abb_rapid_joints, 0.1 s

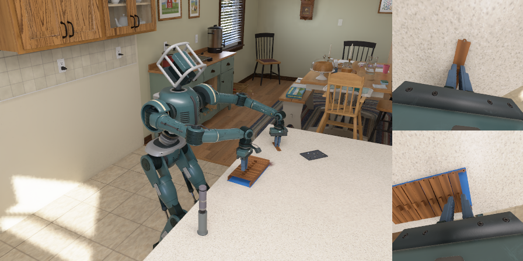R joints 87 9 -97 78 -92 82 62, 487 13 89, 2 0 -100, 12 -99 0, 17. L joints 46 72 -56 74 -100 79 -48, 433 539 18, 0 -1 -100, -74 -67 0, 7. Torso joints 342. Base. Camera 1280 -1397 985, -58 72 -39, 78 62 0
T_ROB_R: MoveAbsJ [87.4,8.9,-97.3,77.8,-91.8,81.7,62.5], vmax, fine, tool0;
T_ROB_R: g_MoveTo 16.8;
T_ROB_L: MoveAbsJ [46.1,71.7,-55.5,74.3,-100.0,79.1,-48.4], vmax, fine, tool0;
T_ROB_L: g_MoveTo 6.8;
Set_torso [341.8];
Set_base [0.0,0.0,0.0];

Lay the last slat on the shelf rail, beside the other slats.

T_ROB_R: MoveAbsJ [87.4,9.2,-97.3,78.2,-91.9,81.6,62.6], vmax, fine, tool0;
T_ROB_L: MoveAbsJ [46.3,71.9,-55.4,74.6,-100.0,79.5,-48.2], vmax, fine, tool0;
T_ROB_L: g_MoveTo 0.0;
Set_base [-0.1,-0.2,0.0];
